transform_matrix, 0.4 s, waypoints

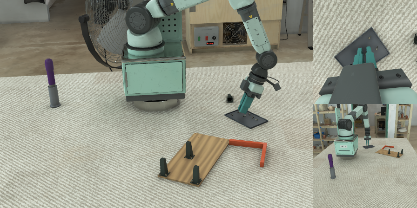R 187 346 37, 3 -37 -93, -100 -10 1, 11. Camera 1819 -7 840, -91 0 -42, 3 100 -4
matrix: 0.094 -0.995 0.031 0.187 -0.923 -0.099 -0.373 0.346 0.374 0.006 -0.927 0.037; gripper: 0.011

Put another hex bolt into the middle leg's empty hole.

matrix: 0.066 -0.996 0.067 0.187 -0.671 -0.094 -0.735 0.354 0.738 0.003 -0.675 0.028
